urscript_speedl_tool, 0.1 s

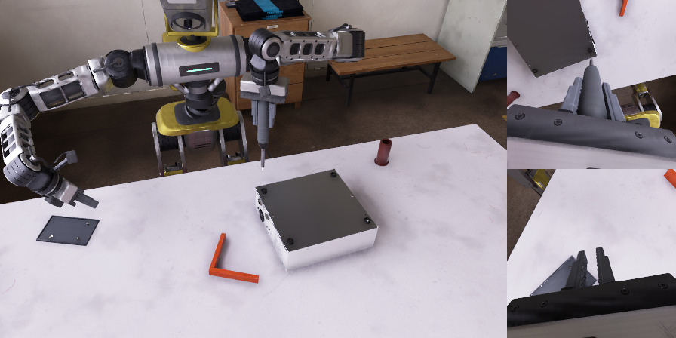R -439 823 827, 46 83 32, 75 -17 -64, 16. L 27 630 932, 0 100 0, -97 0 24, 30. Base. Camera 1710, 0 65 76, 100 0 0

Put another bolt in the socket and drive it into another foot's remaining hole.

speedl(in_tool([-0.168, -0.145, -0.028, 0.27, -0.72, -0.28]), a=5) # right
rq_move(218) # right
speedl(in_tool([-0.078, -0.203, -0.004, 0.02, -0.05, -0.24]), a=5) # left
rq_move(255) # left
set_base([0.000, 0.000, 0.00])
